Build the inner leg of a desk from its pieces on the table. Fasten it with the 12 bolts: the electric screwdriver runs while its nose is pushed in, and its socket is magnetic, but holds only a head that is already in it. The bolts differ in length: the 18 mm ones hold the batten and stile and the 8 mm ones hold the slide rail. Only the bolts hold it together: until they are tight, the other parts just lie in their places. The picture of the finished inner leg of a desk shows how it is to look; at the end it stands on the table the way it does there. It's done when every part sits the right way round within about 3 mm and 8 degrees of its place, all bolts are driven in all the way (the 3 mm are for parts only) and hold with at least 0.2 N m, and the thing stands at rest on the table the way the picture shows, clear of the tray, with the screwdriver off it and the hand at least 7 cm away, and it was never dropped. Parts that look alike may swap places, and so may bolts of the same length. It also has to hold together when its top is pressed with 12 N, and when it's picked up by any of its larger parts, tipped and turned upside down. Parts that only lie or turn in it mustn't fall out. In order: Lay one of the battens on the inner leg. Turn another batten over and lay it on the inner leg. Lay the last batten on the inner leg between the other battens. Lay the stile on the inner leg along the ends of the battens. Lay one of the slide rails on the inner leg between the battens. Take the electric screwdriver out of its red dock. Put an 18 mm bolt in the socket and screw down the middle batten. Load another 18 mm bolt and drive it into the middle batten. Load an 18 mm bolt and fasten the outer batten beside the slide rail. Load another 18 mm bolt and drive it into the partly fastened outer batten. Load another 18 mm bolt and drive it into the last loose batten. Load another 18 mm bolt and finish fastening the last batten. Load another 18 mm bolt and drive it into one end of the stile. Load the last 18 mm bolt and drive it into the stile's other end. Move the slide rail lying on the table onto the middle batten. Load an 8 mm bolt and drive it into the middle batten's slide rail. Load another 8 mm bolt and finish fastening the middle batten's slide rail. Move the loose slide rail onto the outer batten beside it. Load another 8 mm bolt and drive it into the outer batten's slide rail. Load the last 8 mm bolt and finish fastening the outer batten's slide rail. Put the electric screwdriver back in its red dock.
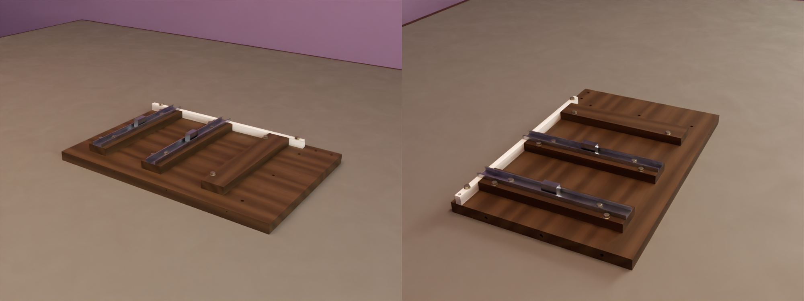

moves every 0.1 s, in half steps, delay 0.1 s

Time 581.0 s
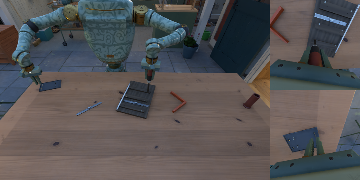C544 R327663433500600500405500469010e316585501 L525639420500600500404500527031e577582471

hold
L500508500
L500510500
hold
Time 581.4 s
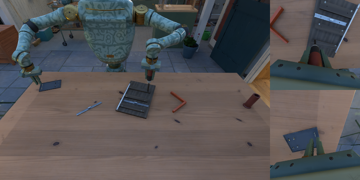C544 R327663433500600500405500469010e316585501 L525639420499600500404499527031e577582471

hold
hold
hold
hold
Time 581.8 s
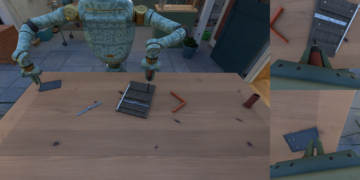C544 R327663433500600500405500469010e316585501 L525639420499600500404499527031e577583471

hold
hold
L499510502
R502502501500500500503
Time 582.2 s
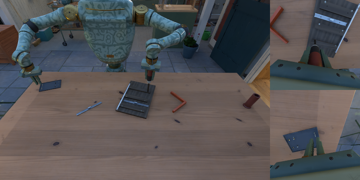C544 R327663433500600500405500469010e316585501 L525639420499600500404499527031e577583471

R502516501500498500500
R502530501500496500495 L502508501
R502540501500494500500
R502542501500494500500 L500510500
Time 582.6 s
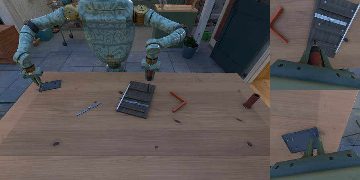C544 R327668434500600500406500467006e317588500 L525639420499600500404499527031e577583472

R500530500
R501518498
R501508498
R501504498
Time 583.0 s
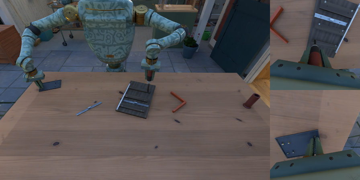C544 R327674434500600500406500465006e318591499 L525640420499600500404499527031e577583471

hold
hold
hold
L501510503
